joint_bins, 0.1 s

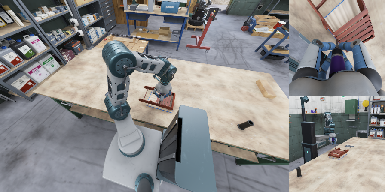R joints 50 86 7 120 -2 52 41, -54 -361 178, 1 -3 -100, -99 -10 0, 21, tips 0 -20 156, 20 0 156, 0 20 156, -20 0 155. Torso joints 576. Base. Head -75 54. Camera -41 92 779, 15 -57 -81, -97 -26 0

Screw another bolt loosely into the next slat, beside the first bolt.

128 128 129 128 128 128 128 9 128 128 128 127 128 127 128 128 128 128 128 128 128 128 128 128 128 128
